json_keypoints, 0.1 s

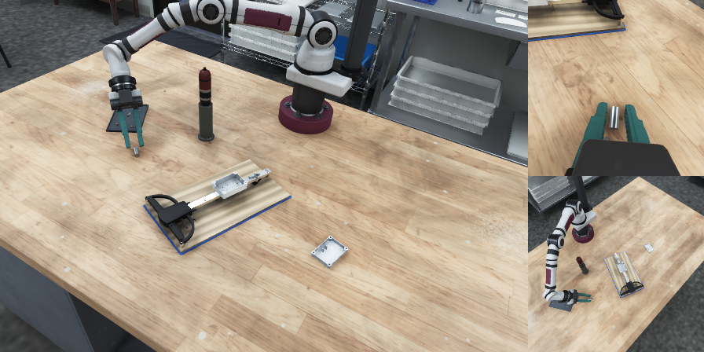R 438 -302 797, 44 55 -71, 78 -63 0, 22. Camera 1030 378 1448, -68 -33 -66, -50 86 8
{"arm": {"points": [384.2, -368.2, 882.1, 421.3, -289.1, 797.3, 453.8, -315.5, 797.1]}}

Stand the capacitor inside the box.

{"arm": {"points": [384.1, -368.0, 878.6, 421.3, -288.9, 793.7, 453.7, -315.3, 793.6]}}
